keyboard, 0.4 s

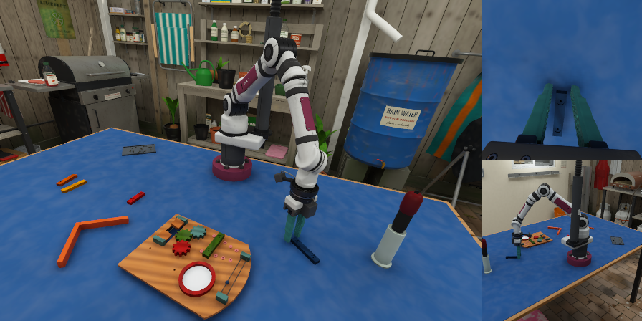R 180 467 466, 0 100 0, 84 0 54, 28. Camera 485, 3 46 89, 100 -7 0

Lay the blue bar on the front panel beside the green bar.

> f4
